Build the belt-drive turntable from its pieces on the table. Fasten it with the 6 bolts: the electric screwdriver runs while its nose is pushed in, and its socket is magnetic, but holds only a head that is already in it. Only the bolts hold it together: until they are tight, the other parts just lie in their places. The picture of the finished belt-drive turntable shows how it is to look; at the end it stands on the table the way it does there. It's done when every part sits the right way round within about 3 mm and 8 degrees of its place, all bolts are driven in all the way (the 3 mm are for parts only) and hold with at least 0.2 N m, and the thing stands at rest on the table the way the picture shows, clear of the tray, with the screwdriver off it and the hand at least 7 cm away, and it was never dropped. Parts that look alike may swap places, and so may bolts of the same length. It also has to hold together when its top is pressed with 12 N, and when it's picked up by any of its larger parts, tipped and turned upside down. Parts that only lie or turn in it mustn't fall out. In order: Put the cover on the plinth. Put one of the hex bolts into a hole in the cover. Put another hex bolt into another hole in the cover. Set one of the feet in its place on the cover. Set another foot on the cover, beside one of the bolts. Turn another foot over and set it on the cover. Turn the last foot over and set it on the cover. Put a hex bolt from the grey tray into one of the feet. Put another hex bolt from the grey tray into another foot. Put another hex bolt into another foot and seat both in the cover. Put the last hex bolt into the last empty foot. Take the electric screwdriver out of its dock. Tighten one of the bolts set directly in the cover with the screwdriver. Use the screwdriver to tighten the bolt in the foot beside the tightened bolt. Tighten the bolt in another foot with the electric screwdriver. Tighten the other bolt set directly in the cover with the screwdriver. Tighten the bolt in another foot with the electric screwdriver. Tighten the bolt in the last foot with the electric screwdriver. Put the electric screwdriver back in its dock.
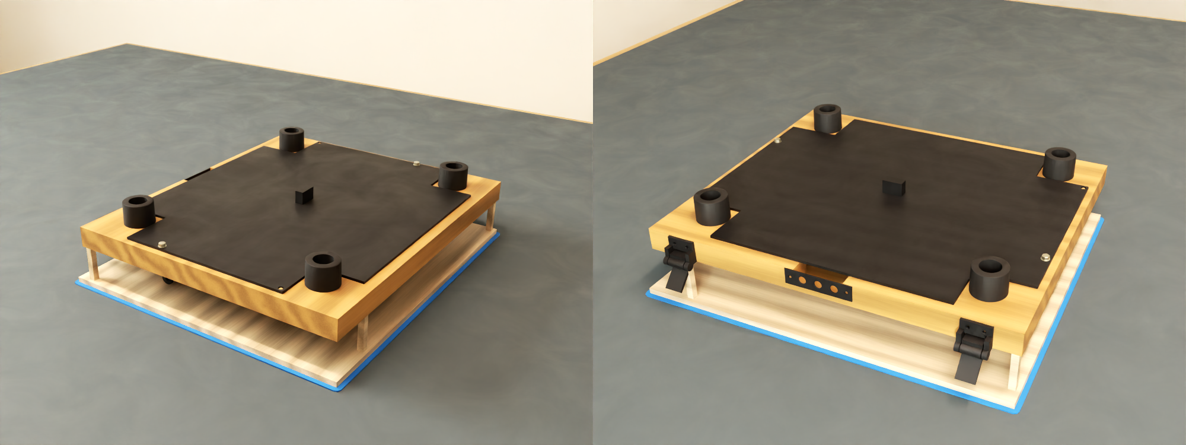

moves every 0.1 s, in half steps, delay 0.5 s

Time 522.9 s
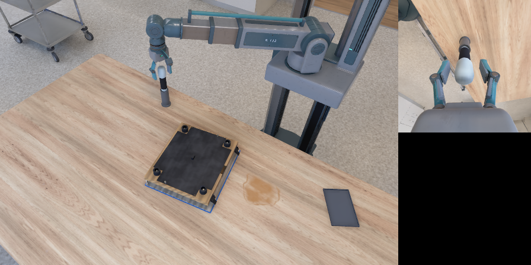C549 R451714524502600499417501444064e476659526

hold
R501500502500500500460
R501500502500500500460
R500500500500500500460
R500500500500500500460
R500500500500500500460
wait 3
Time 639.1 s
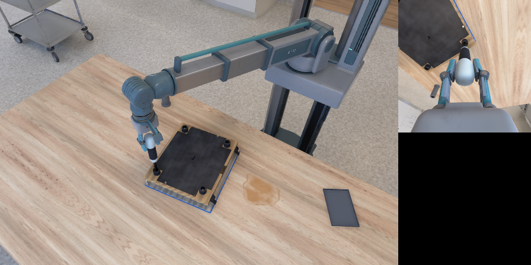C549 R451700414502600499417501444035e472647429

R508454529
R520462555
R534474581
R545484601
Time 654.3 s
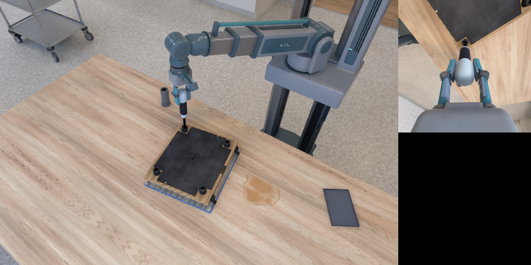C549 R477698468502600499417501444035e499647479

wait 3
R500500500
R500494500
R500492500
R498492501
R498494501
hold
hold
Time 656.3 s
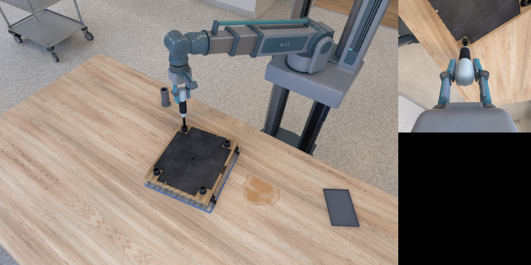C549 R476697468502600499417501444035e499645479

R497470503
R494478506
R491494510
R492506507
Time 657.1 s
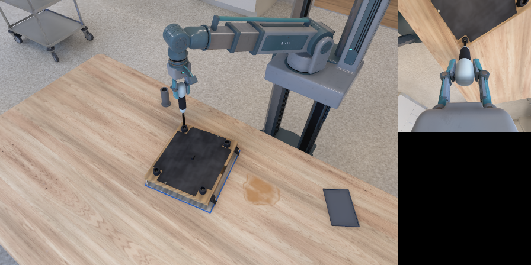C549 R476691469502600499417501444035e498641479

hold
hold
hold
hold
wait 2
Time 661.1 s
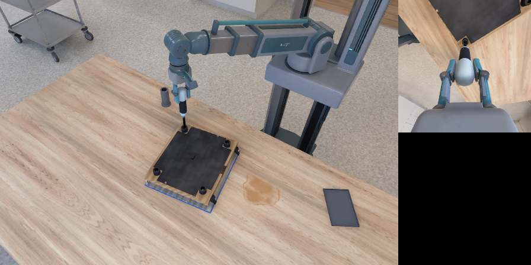C549 R476696468502600499417501444035e499645479

hold
hold
hold
hold
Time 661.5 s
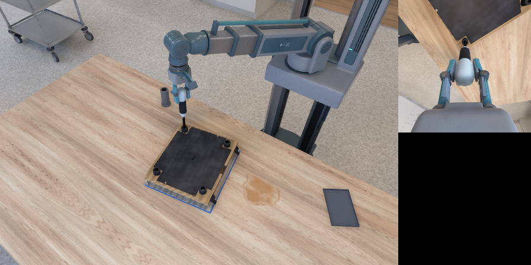C549 R476697468502600499417501444035e498646479

hold
hold
hold
hold
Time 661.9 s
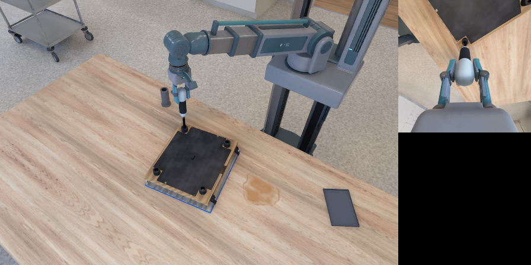C549 R476697468502600499417501444035e498646479

R502500499
R502504499
R502508499
R502510499
R502506499
R500506500
hold
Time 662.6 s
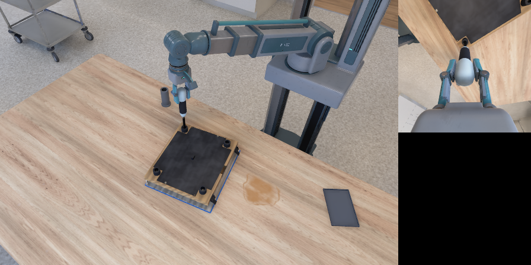C549 R476697468502600499417501444035e498646479

R500506500
R500506500
hold
hold
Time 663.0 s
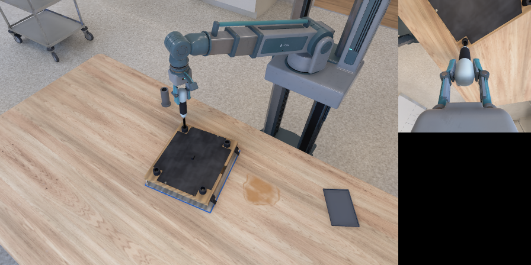C549 R476698468502600499417501444035e499646479

R500506500
hold
R500508500
hold
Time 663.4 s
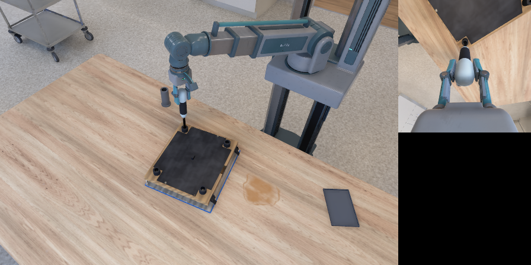C549 R476698468502600499417501444035e499647479

hold
hold
hold
hold
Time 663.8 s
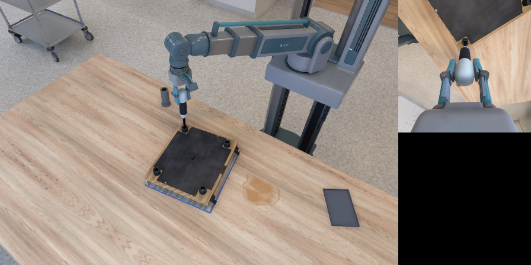C549 R476698468502600499417501444035e499647479

hold
hold
hold
hold
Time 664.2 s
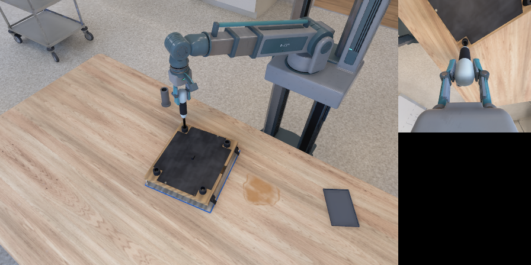C549 R476699468502600499417501444035e499647479

hold
hold
hold
R500506500
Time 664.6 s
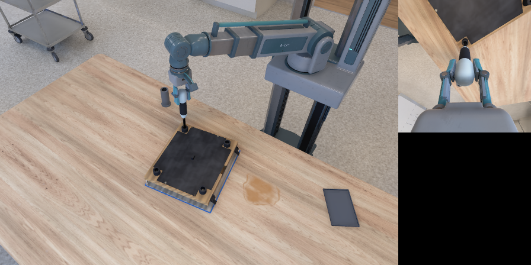C549 R476699468502600499417501444035e499647479

hold
hold
R499506498
R499508498
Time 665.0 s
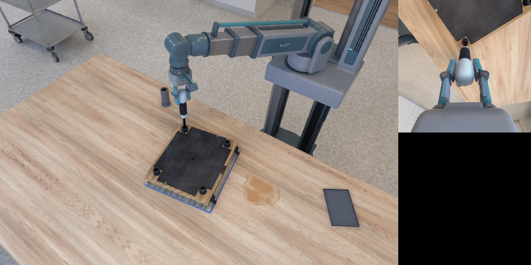C549 R476699468502600499417501444035e499647479

hold
R500506500
R500506500
hold
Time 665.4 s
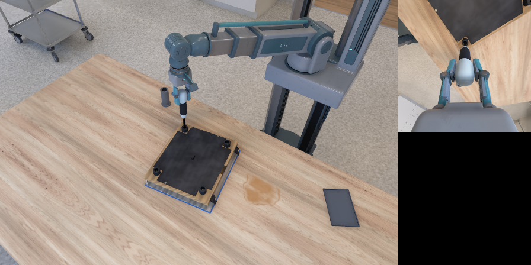C549 R476699468502600499417501444035e499647479

R500508500
hold
hold
hold
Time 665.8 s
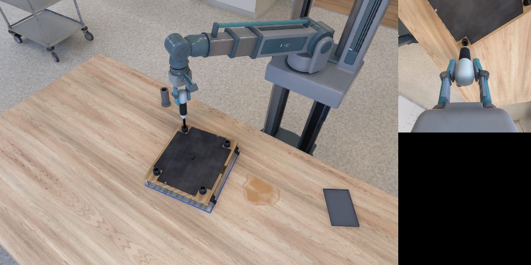C549 R476699468502600499417501444035e499648479

hold
hold
hold
R500508500
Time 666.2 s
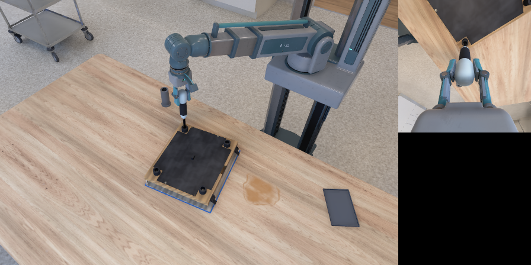C549 R476700468502600499417501444035e499648479

hold
hold
R500506500
hold
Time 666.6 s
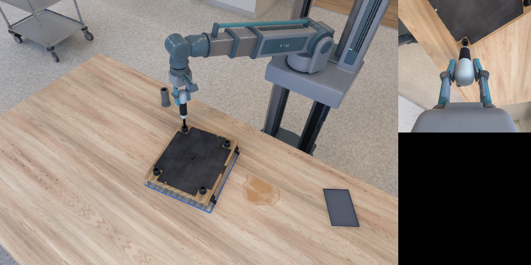C549 R476700468502600499418501443035e499648479

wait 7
R500504500
R500498500
R500492500
R500488500
R500482500
R500464500
R496448506
R484442525
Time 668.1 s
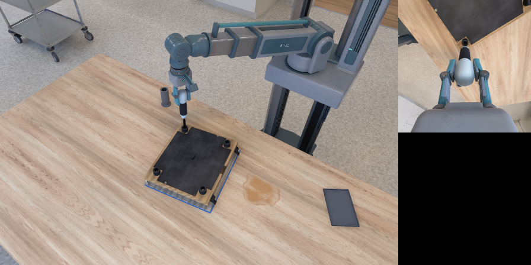C549 R476699468502600499417501444035e499648479

R472442553
R462456584
R456472607
R449484618
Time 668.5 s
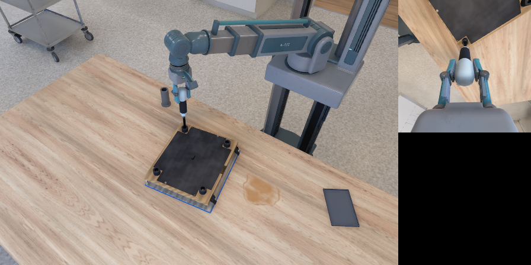C549 R476695468502600499417501444035e499645479

R448490621503500501500
R447490619
R447490617
R442490617
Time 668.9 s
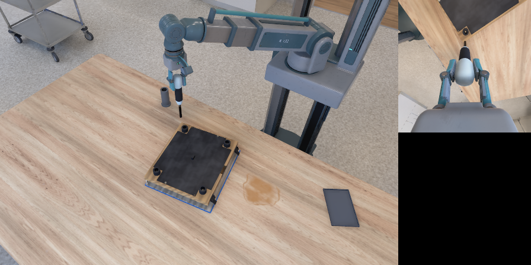C549 R471687478502600499417501444035e495637485

R442494615
R448500602
R459506585
R473514561
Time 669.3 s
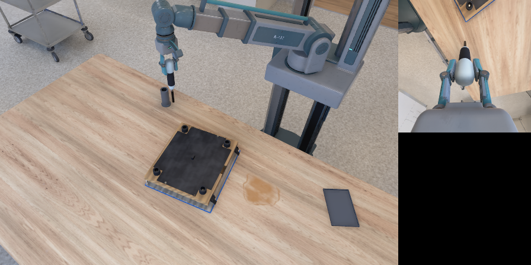C549 R462685499502600499417501444035e487635502

R482520538
R492516518
hold
hold
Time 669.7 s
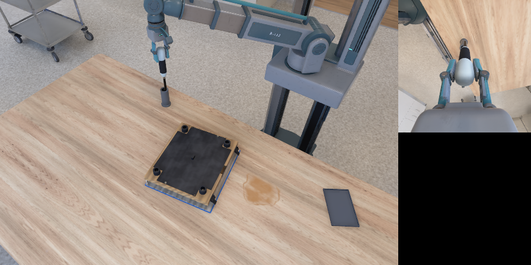C549 R453684518502600499417501444035e478634519

hold
hold
R500498500
hold
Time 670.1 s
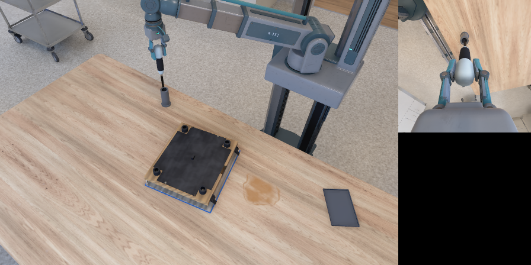C549 R450688524502600500417501444035e475637526

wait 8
R500506500
R502524499
R504542499
R506556500
R506562500
R504566501
R503564501
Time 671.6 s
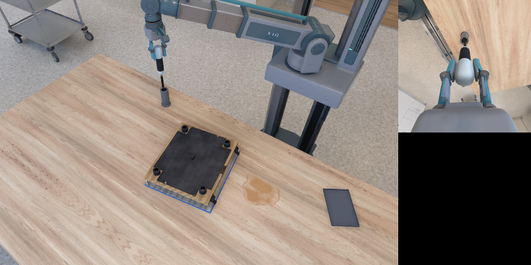C549 R450688525502600500417501444035e475637526

R502564499
R502556499
R502544499
R500530500
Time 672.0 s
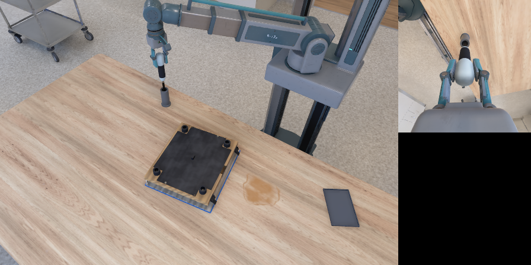C549 R451698525502600500417501444035e476645526

hold
R500504500
hold
hold
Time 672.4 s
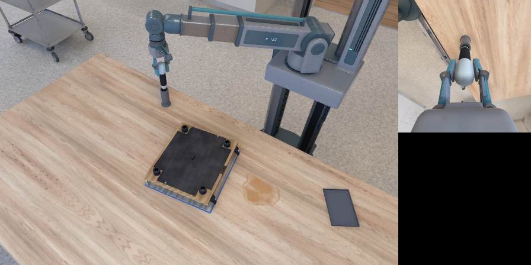C549 R451710524502600500417501444035e476655526

hold
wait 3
R498500501
R498502501
R498504501
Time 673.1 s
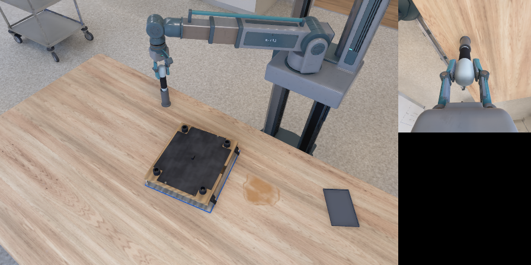C549 R451713524502600500417501444035e476659526

R498504501
hold
R499502498
R499502498
R499504498
R500504500500500500500
R500498500
